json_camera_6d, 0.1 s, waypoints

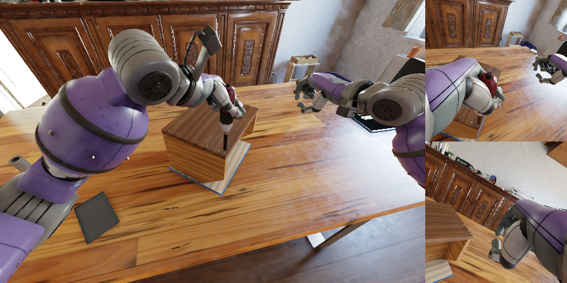R 247 -113 492, -23 28 93, -18 -95 25, 1, tips 18 35 107, 18 59 108, 6 43 74, -10 40 66. L 58 -65 379, 70 52 48, 4 65 -76, 0, tips 15 -42 122, 23 -46 124, 6 -48 124, -10 -44 55. Base. Head -12 44. Camera 560, 0 -72 -69
{"right": {"position": [0.247, -0.113, 0.492], "rotation": [-0.956, 0.109, -0.272, -0.179, -0.953, 0.246], "gripper": 0.001, "thumb": [0.018, 0.035, 0.107], "index": [0.018, 0.059, 0.108], "middle": [0.006, 0.043, 0.074], "ring": [-0.010, 0.040, 0.066]}, "left": {"position": [0.058, -0.065, 0.379], "rotation": [0.712, -0.550, -0.436, 0.036, 0.650, -0.759], "gripper": 0.000, "thumb": [0.015, -0.042, 0.122], "index": [0.023, -0.046, 0.124], "middle": [0.006, -0.048, 0.124], "ring": [-0.010, -0.044, 0.055]}, "base": [0.000, 0.000, 0.000], "head": [-0.211, 0.761]}

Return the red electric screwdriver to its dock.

{"right": {"position": [0.246, -0.112, 0.492], "rotation": [-0.956, 0.109, -0.272, -0.179, -0.953, 0.246], "gripper": 0.002, "thumb": [0.018, 0.035, 0.106], "index": [0.019, 0.060, 0.108], "middle": [0.006, 0.043, 0.074], "ring": [-0.010, 0.040, 0.066]}, "left": {"position": [0.058, -0.067, 0.377], "rotation": [0.711, -0.550, -0.438, 0.037, 0.651, -0.758], "gripper": 0.000, "thumb": [0.020, -0.068, 0.110], "index": [0.017, -0.029, 0.114], "middle": [0.005, -0.035, 0.115], "ring": [-0.010, -0.043, 0.056]}, "base": [0.001, 0.000, 0.000], "head": [-0.211, 0.761]}
